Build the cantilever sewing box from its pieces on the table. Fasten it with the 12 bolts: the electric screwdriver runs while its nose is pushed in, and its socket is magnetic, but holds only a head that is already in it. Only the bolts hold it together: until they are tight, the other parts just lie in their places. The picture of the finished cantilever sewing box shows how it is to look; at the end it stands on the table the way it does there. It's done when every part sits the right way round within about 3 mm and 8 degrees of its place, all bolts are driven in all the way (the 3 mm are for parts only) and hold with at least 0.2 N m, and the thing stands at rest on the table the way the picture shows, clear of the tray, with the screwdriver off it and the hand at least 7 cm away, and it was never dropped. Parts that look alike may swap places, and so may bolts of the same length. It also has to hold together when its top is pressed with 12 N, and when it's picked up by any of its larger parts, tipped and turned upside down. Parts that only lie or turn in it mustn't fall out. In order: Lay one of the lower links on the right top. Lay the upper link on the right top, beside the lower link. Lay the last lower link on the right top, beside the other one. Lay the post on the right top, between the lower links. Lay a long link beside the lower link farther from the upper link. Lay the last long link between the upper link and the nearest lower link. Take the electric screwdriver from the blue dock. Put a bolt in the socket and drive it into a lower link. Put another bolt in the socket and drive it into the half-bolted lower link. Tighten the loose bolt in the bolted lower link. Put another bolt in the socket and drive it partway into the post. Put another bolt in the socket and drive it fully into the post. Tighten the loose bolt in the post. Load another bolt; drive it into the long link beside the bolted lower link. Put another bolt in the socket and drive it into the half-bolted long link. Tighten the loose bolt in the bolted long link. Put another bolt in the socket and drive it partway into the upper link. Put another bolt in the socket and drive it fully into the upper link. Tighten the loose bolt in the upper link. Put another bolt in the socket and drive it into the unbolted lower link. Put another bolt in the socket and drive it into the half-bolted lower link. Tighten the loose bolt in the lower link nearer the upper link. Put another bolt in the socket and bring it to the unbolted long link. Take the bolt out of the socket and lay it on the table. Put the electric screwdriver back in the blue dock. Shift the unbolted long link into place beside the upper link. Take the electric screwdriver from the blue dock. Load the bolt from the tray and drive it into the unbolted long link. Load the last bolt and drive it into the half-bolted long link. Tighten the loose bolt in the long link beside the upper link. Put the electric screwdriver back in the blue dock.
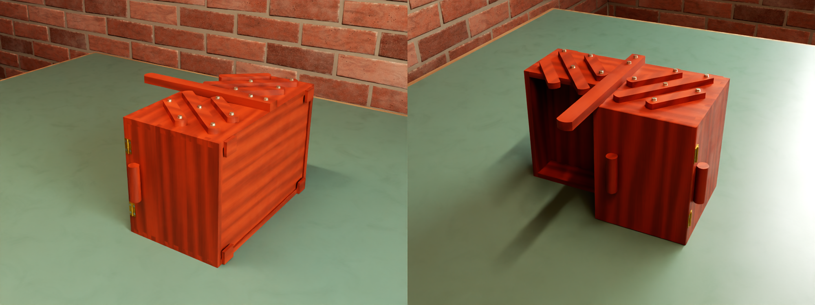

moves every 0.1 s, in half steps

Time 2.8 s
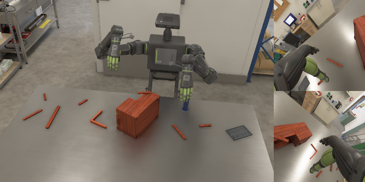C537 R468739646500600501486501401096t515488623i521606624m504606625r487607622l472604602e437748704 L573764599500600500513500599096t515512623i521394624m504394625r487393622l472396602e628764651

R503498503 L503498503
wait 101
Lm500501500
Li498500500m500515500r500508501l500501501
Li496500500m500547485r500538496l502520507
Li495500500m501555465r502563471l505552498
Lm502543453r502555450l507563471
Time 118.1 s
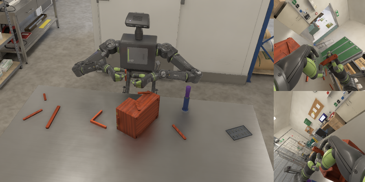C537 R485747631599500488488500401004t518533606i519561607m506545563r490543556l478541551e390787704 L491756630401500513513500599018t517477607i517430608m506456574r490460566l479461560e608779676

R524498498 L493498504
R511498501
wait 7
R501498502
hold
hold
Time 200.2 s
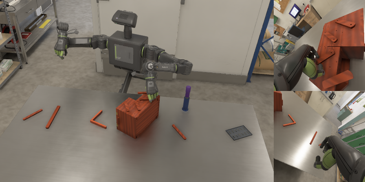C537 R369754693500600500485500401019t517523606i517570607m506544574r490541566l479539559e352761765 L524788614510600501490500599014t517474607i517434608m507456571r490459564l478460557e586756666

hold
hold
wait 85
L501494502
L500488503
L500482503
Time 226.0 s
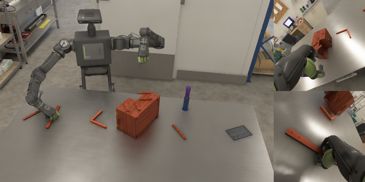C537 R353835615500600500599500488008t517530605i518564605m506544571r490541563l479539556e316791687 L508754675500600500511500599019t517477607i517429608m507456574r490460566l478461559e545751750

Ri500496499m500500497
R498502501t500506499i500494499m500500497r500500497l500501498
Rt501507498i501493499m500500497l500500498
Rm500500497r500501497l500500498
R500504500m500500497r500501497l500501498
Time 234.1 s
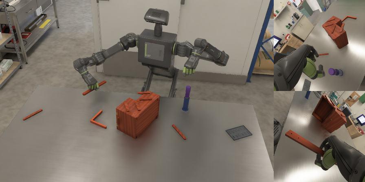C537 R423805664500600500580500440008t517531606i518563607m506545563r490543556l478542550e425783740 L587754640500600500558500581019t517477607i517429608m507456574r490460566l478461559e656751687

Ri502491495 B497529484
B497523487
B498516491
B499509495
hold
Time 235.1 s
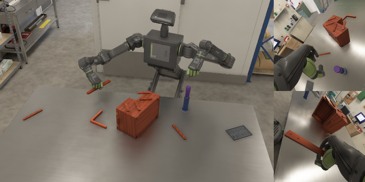C537 R429805667500600500577500436008t517531606i518563607m506545563r490543556l478542550e435783742 L592754636500600500562500579019t517477607i517429608m507456574r490460566l478461559e663751680

hold
hold
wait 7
R506490498500504500500
R514478491500510500500
R526460484500520500500
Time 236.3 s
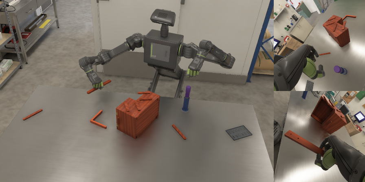C537 R430803666500600500575500434008t517531606i518563607m506545563r490543556l478542550e435783742 L592754636500600500562500579019t517477607i517429608m507456574r490460566l478461559e663751680

R538446477500528500500
R547432469498534501500
R552422462498540501500
R552416459500544500500
R554416458500546500500
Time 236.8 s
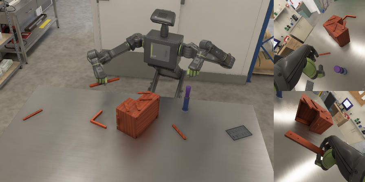C537 R442785656499600500549500413008t517531606i518563607m506545563r490543556l478542550e437779736 L592754636500600500562500579019t517477607i517429608m507456574r490460566l478461559e663751680

R555418460500546500500
R559420459500544500500
R563430453500546500500
R570444447498550501500
R577468442498552501500
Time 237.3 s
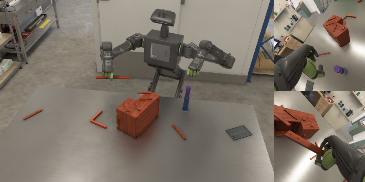C537 R459766643499600501507501400008t517531606i518563607m506545563r490543556l478542550e445767721 L592754636500600500562500579019t517477607i517429608m507456574r490460566l478461559e663751680

R581494441498550501500
R585514440500548500500
R585524440500546500500e567478450
R582528440498544501500e564460458
R578526441497544503500 Le499504498
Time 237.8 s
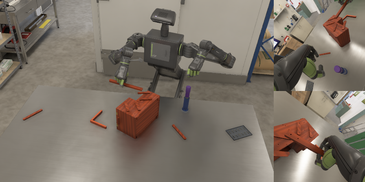C537 R481769626498600502463501407008t517531606i518563607m506545563r490543556l478542550e462760707 L592754636500600500562500579019t517477607i517429608m507456574r490460566l478461559e664749681

R570532447498540501500e583476460
R558542460500532500500 Le495512494
R534530475497520500500e544484484
R512538493500508500500 Le495508497
R500518500e498500501
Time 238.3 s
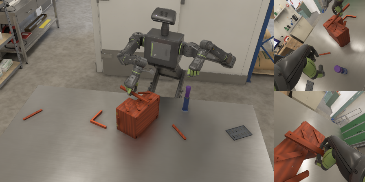C537 R494778615498600501441500419008t517531606i518563607m506545563r490543556l478542550e477757700 L592754635499600500562500579019t517477607i517429608m507456574r490460566l478461559e663750680

R498524504 Le497510497
R498502501e498498501
Le497508497
hold
hold
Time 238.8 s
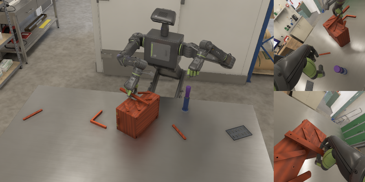C537 R494782615498600501442500419008t517531606i518563607m506545563r490543556l478542550e477759700 L592755636500600500562500579019t517477607i517429608m507456574r490460566l478461559e663751680

hold
hold
Rt500507498
hold
hold
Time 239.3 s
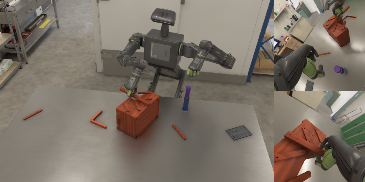C537 R494782615498600501442500419008t517531606i518563607m506545563r490543556l478542550e477759700 L592754636500600500562500579019t517477607i517429608m507456574r490460566l478461559e663751680

Rt500507497
hold
hold
R500498503
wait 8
Rt501507497
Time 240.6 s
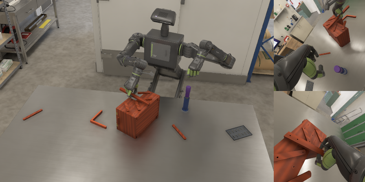C537 R494782615498600501442500419008t517531606i518563607m506545563r490543556l478542550e477759700 L592754636500600500562500579019t517477607i517429608m507456574r490460566l478461559e663751680

hold
hold
hold
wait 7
R498498504499502498500
R498500504
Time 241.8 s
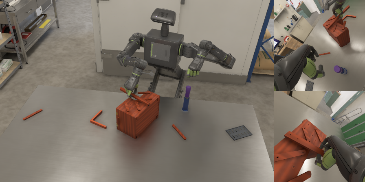C537 R494782615498600501441500419008t517531606i518563607m506545563r490543556l478542550e476759700 L592754636500600500562500579019t517477607i517429608m507456574r490460566l478461559e663751680

R500504503497504497500
R500506503495504494500
R498506504495504494500
R498508504495506494500
R501508504496504495500
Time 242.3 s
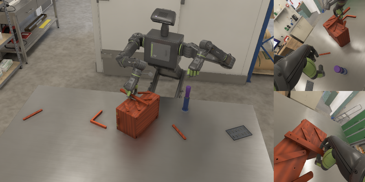C537 R494783615502600498439500421008t517531606i518563607m506545563r490543556l478542550e475762701 L592754636500600500562500579019t517477607i517429608m507456574r490460566l478461559e663751680

R500510503497502497500
R498508501
R497508503
R498506504
R500504503
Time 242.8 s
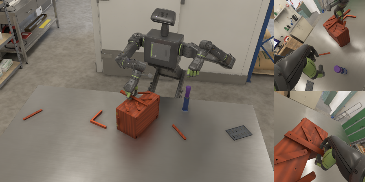C537 R494787615504600496437500422008t517531606i518563607m506545563r490543556l478542550e474764702 L592754636500600500562500579019t517477607i517429608m507456574r490460566l478461559e663751680

R500504503
R500504503
R498502501
R498502501
R500502503
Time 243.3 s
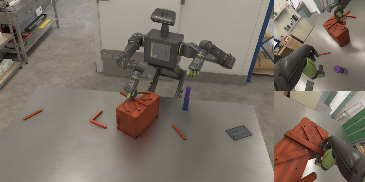C537 R494788615504600496437500422008t517531606i518563607m506545563r490543556l478542550e474765702 L592754636500600500562500579019t517477607i517429608m507456574r490460566l478461559e663751680

R500498503
hold
hold
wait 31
R498498504500498500500
R497498503500496500500
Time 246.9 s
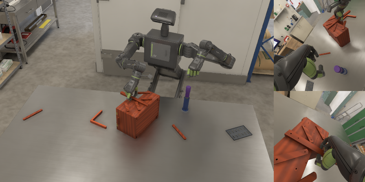C537 R494788615504600497438500422008t517531606i518563607m506545563r490543556l478542550e474765702 L592754636500600500562500579019t517477607i517429608m507456574r490460566l478461559e663751680

R496496501500494500500
hold
R497498503500496500500
hold
hold
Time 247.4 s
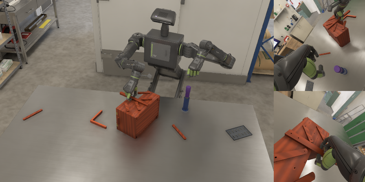C537 R494788615504600497441500419008t517531606i518563607m506545563r490543556l478542550e473765702 L592754636500600500562500579019t517477607i517429608m507456574r490460566l478461559e663751680

Rt500504498i500496498
Rt501500500i500499500
Rt500498500i500502500
Rt500497500i500503500
Ri500502500
